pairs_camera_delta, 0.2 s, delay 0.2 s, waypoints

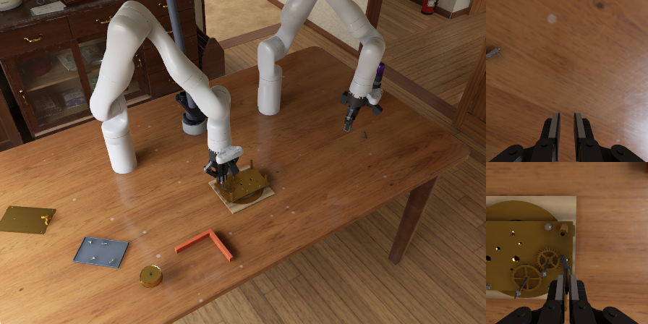R -71 48 1532, 1 71 70, -85 38 -37, 4. L 398 -143 1708, -11 74 67, -47 55 -69, 14. Camera 1194, 0 -72 -69

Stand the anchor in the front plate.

R: position x=+0 y=+7 z=+7 rotation rx=-0.2 ry=-0.2 rz=-0.2 grip=-4 | L: position x=+15 y=-5 z=+11 rotation rx=+2.2 ry=-10.7 rz=-12.7
